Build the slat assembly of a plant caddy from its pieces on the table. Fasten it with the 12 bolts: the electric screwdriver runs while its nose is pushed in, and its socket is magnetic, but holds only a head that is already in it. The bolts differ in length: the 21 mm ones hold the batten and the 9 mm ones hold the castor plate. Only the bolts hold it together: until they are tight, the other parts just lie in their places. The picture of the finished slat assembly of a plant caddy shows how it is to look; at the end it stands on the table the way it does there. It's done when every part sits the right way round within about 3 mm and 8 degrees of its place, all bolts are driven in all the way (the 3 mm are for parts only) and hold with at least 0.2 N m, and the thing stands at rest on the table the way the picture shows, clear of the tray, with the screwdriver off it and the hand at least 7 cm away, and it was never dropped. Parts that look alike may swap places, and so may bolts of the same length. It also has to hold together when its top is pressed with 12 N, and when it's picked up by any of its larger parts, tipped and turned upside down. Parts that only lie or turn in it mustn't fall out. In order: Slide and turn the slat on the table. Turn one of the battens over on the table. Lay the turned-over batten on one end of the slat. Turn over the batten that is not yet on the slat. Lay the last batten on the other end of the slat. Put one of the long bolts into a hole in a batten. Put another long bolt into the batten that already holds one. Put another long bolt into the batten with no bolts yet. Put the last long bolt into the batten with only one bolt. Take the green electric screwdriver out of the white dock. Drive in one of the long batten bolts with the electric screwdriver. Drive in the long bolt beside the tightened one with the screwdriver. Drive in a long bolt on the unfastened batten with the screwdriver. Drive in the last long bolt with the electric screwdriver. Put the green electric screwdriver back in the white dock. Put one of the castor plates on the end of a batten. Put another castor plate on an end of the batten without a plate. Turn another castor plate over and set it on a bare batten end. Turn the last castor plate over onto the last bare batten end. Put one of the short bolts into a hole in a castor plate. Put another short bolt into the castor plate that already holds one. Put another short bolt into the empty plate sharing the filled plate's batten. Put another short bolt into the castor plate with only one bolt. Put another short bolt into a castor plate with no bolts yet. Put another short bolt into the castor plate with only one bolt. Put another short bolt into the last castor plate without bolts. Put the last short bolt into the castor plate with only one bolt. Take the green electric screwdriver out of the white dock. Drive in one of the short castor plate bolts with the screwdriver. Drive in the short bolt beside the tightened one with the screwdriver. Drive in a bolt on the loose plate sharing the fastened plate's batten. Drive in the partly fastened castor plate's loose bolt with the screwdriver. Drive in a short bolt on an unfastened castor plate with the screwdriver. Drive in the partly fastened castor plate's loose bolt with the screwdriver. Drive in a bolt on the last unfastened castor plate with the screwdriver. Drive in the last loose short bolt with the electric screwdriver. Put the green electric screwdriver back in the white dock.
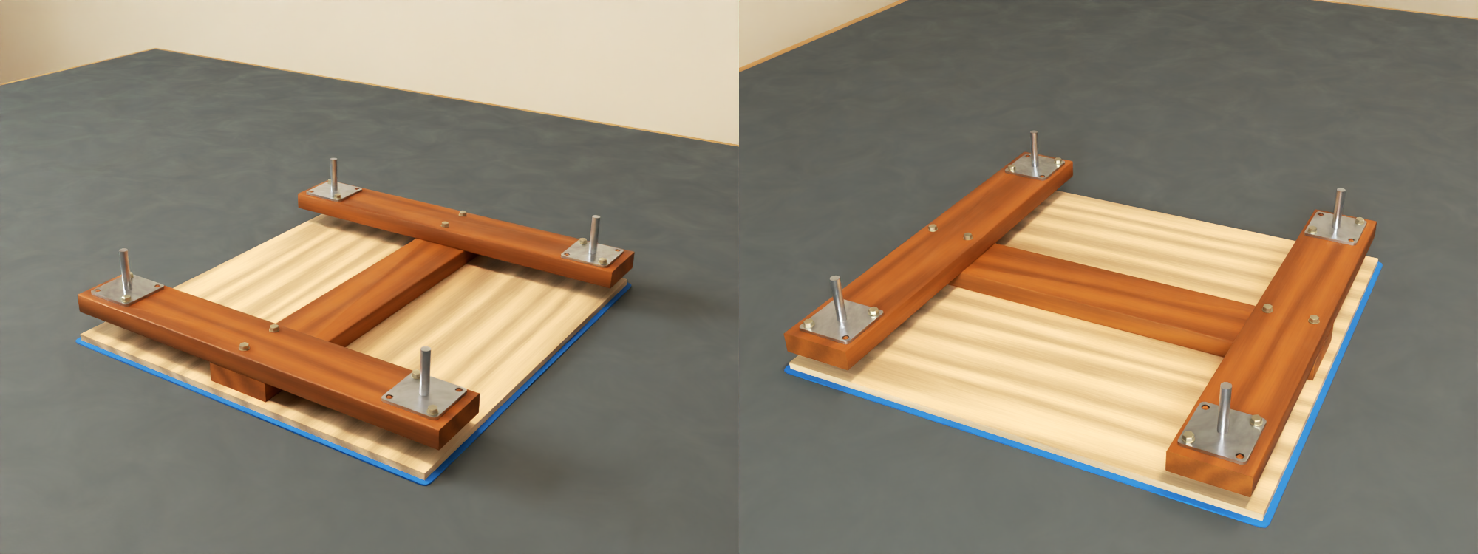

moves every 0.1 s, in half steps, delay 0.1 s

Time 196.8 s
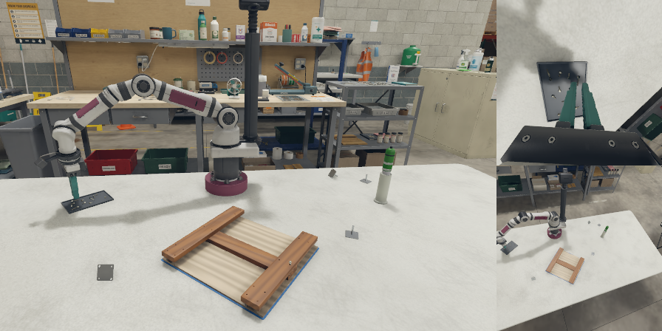C521 R349626487486598516436479574010

R491512494495500497500
R495514497
R498512498
R500508498
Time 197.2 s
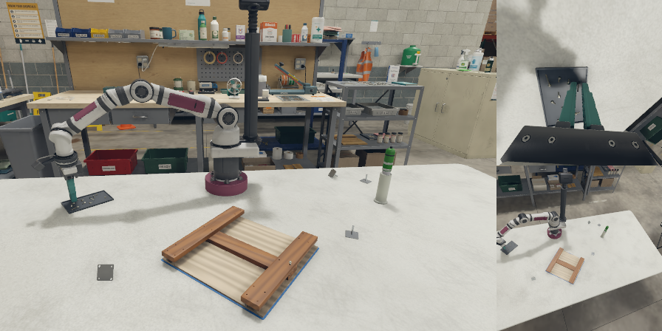C521 R347628486488598514436481575010

R500506498
R500504500
hold
R500502500500500500490
hold
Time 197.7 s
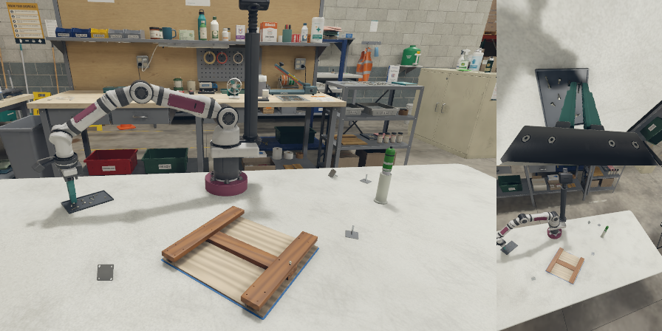C521 R347629485487598514436481575010

hold
hold
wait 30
R500498500
R500496500
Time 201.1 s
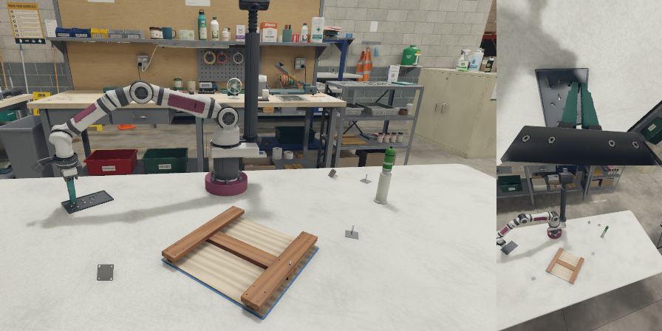C521 R347629485487598514436481575006

R502490500
R505482497500498498500
R514480487499494496500
R528480476500490492500
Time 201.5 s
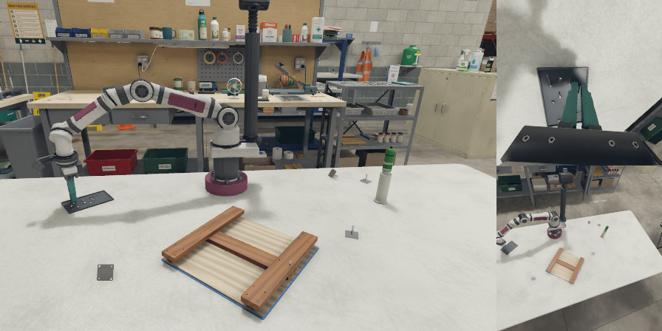C521 R348627485488598514436482574006

R546484464499484486500
R562488454496478480500
R575492450496476478500
R583494448495474477500
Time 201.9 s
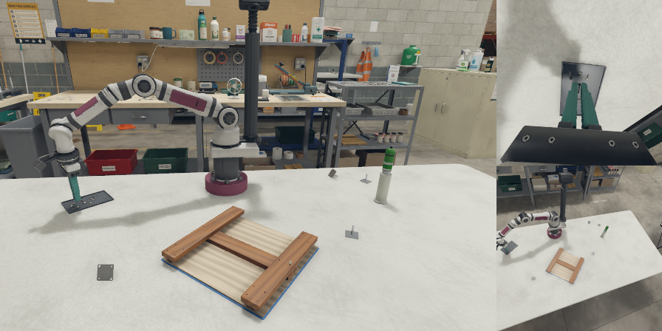C521 R357624478495599512426488566006

R587496449495472475500
R590494453494472473500
R589490457492474473500
R585490458492474473500
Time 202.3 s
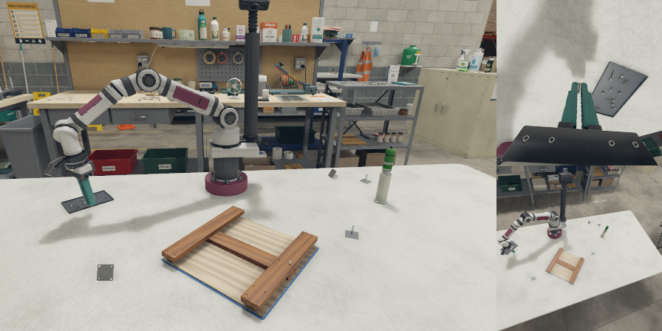C521 R375623467509599509413504550006

R584492460490474473500
R584492464490474473500
R585490466488474474500
R585490468488474474500
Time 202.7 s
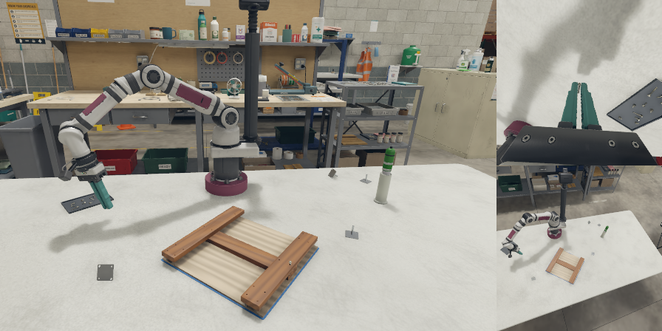C521 R393621458526596507408522531006

R585490468488476472500
R584490470486476472500
R580492473486476472500
R576494474484478473500
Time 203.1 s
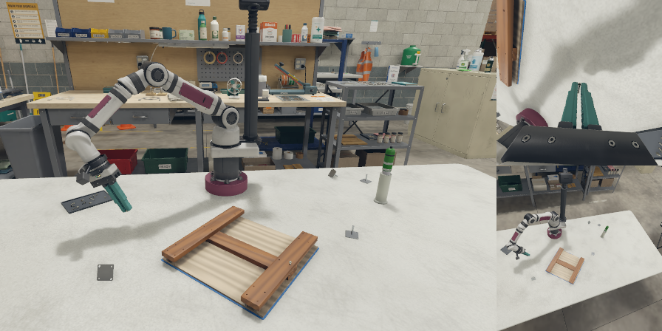C521 R414618451544590504410544508006

R576494472484480473500
R576494472482480473500
R574494472480480473500
R572492471480480473500
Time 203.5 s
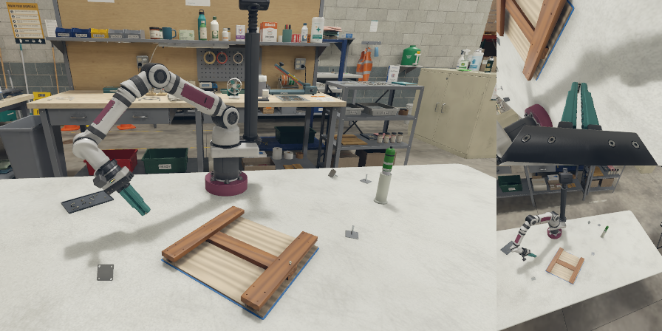C521 R428617446558582503419558491006

R571490467480482473500
R568492465478482474500
R566492466476482474500
R564492464477484476500
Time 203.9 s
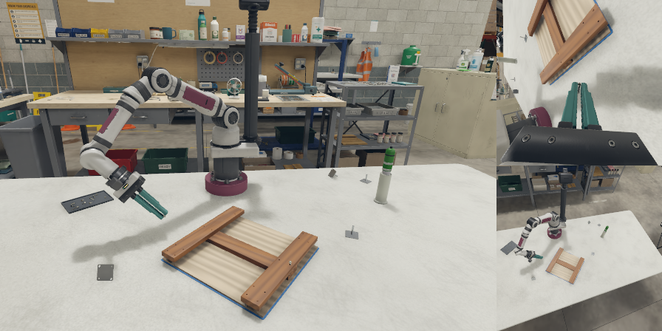C521 R443615439572570501434569470006

R562492465477484476500
R564494462475484477500
R565494460473486477500
R565496460473486477500
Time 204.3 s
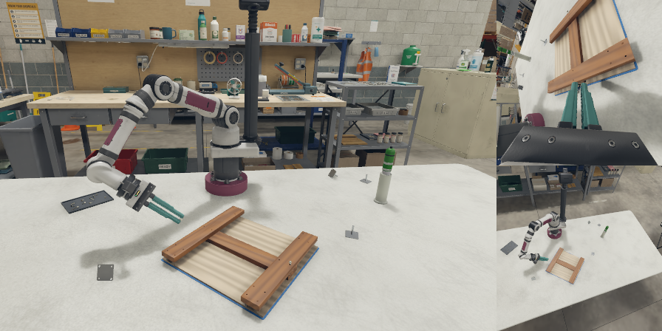C521 R459614430583555500453571448006

R565496460473486479500
R565498460471486479500
R565498460469486480500
R565496460470486482500
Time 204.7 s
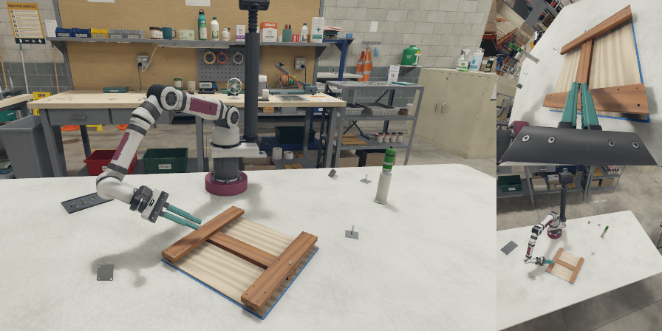C521 R472613423590544500469566432006

R568496461472488481500
R570498463470488482500
R570498465470488482500
R570500465470488484500
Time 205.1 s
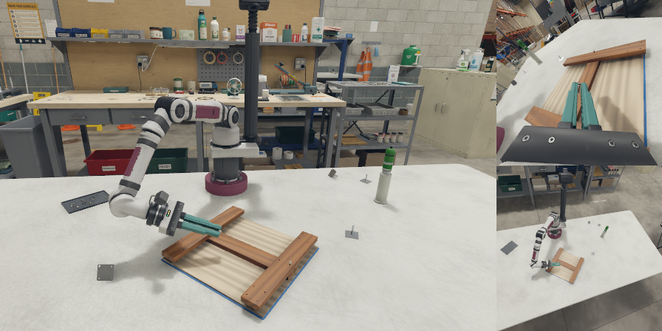C521 R486612415595532503485552416006

R571500467468488484500
R573500468468488484500
R573498470468490484500
R572498473468490484500
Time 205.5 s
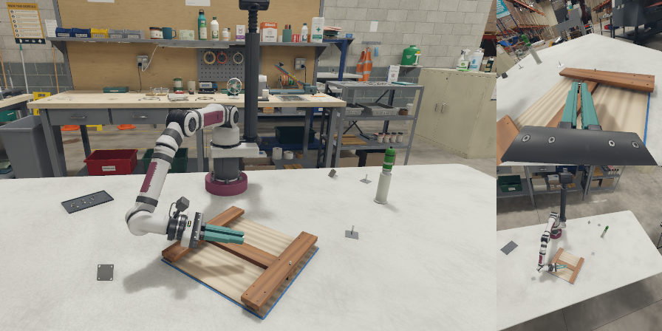C521 R502612408597521507500533405006

R567500478470490484500
R562500483472490485500
R552506487475494487500
R541514491481496490500
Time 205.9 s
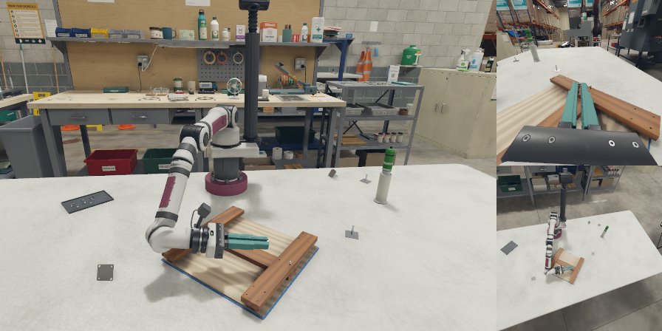C521 R517611403598512512511511401006

R525520495489498494500
R509522496
R502520498498500498500
R500514500
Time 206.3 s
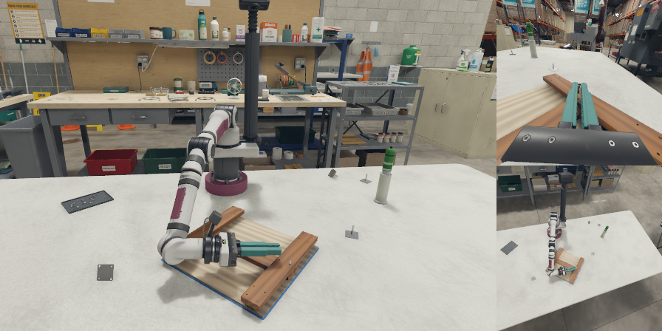C521 R522615402599509514514501401006

R500510500
hold
hold
hold
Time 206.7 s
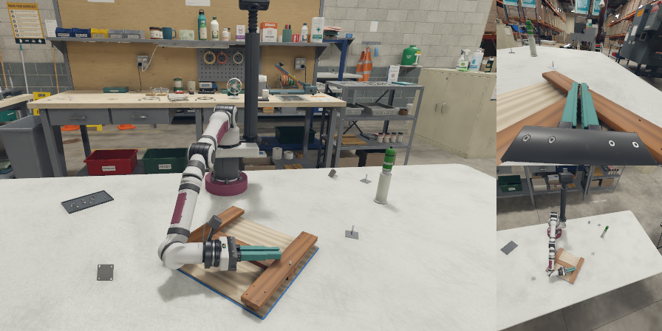C521 R522617402599508514514500401006

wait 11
R500502500
R500506500
R500508500
R500506500
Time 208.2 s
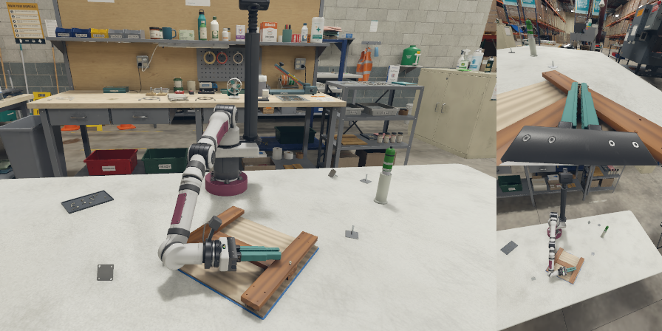C521 R522618402599508514514500401006

R500504500
hold
hold
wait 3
R500502500
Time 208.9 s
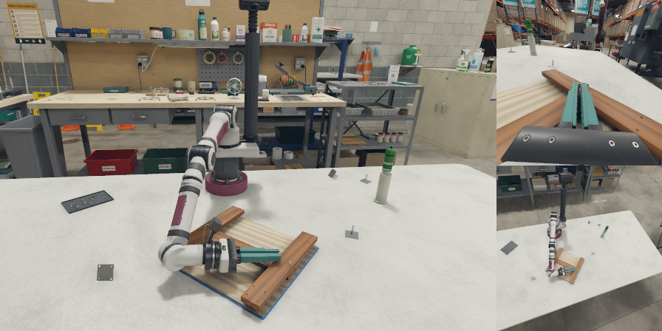C521 R522619402599508514514500401006

hold
R500502500
R500502500
hold
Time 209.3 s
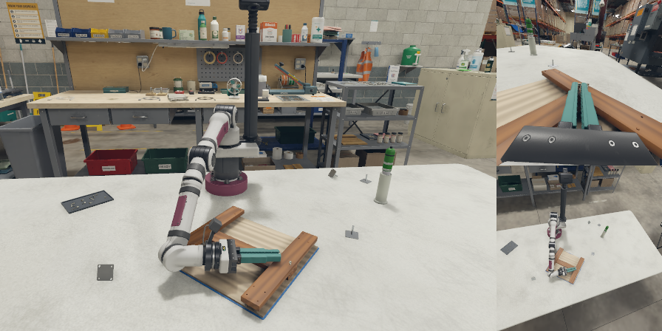C521 R522619402599508514514500401006

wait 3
R500500500500500500514
R500500500500500500505
hold
hold
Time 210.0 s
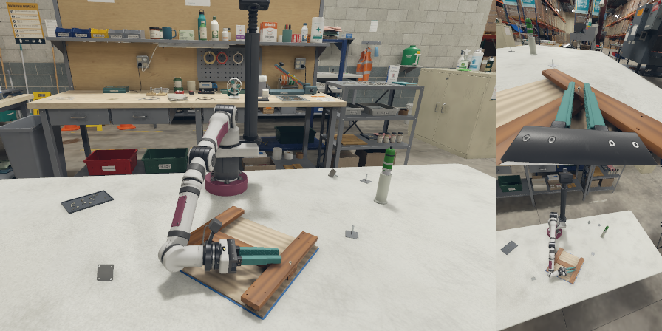C521 R522619402599508514514500401013

hold
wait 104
R498496498
R494492499
R490486500
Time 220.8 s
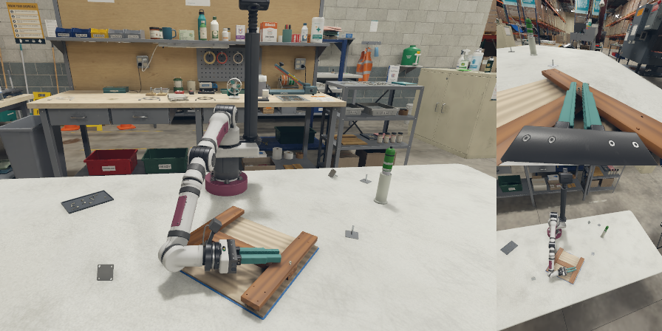C521 R522619401599508514514500401011

R480484504500502502489
R459488511503506505500
R437490521506508507500
R418490529504510511500
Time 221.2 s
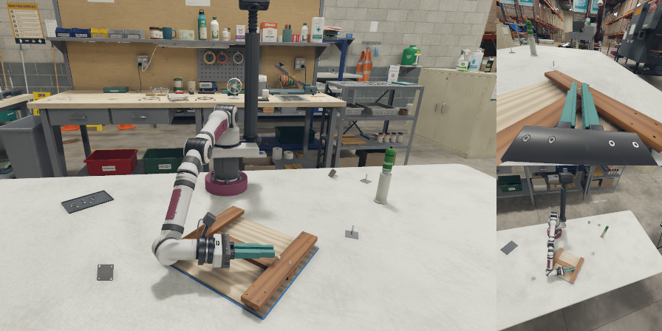C521 R517616403599510511511501401001

R407490536501510514500
R406492540497508515500
R409494542493506516500
R411494545491506516500
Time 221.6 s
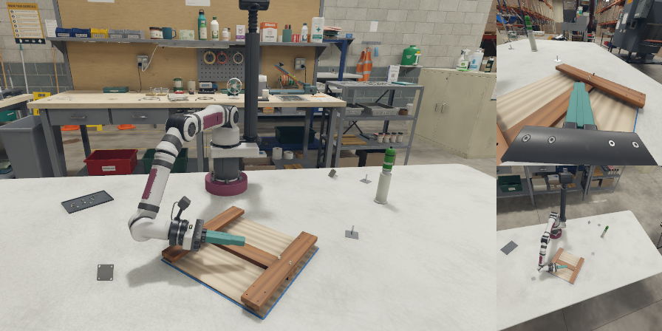C521 R498614410598519502502502400000

R412494549490504519500
R413494553486500521500
R415496554485498524500
R416498556483498524500
